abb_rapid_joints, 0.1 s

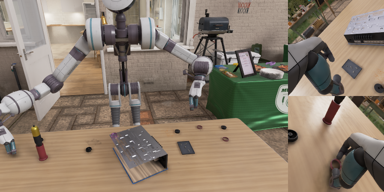R joints 10 42 23 67 74 -76 -74, 491 -704 4, 0 0 -100, 79 62 0, 17, tips 24 31 133, 25 84 135, 8 54 92. L joints 3 60 4 122 62 -66 1, 522 396 235, 0 0 -100, -90 43 0, 28, tips 24 -24 133, 25 -92 135, 9 -55 93. Torso joints 559. Base. Camera 1485 -25 782, -90 12 -42, 13 99 -1
T_ROB_R: MoveAbsJ [9.6,42.2,22.9,67.5,73.5,-76.2,-74.5], vmax, fine, tool0;
T_ROB_R: g_MoveTo 17.4;
T_ROB_R: Set_thumb [23.9,31.3,133.4];
T_ROB_R: Set_index [25.4,84.3,135.4];
T_ROB_R: Set_middle [8.4,53.9,92.4];
T_ROB_L: MoveAbsJ [3.2,60.0,4.0,122.0,62.2,-66.3,1.1], vmax, fine, tool0;
T_ROB_L: g_MoveTo 28.4;
T_ROB_L: Set_thumb [24.1,-24.4,133.2];
T_ROB_L: Set_index [24.5,-91.8,134.8];
T_ROB_L: Set_middle [8.7,-54.6,92.6];
Set_torso [559.2];
Set_base [0.0,0.0,0.0];

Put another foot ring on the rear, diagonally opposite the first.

T_ROB_R: g_MoveTo 17.3;
T_ROB_R: Set_thumb [23.9,29.8,133.0];
T_ROB_R: Set_index [25.4,82.4,134.9];
T_ROB_R: Set_middle [8.5,54.1,92.2];
T_ROB_L: g_MoveTo 28.8;
T_ROB_L: Set_thumb [23.8,-23.7,132.7];
T_ROB_L: Set_index [24.2,-91.9,134.8];
T_ROB_L: Set_middle [8.8,-54.6,92.7];
Set_base [0.1,-0.1,0.0];
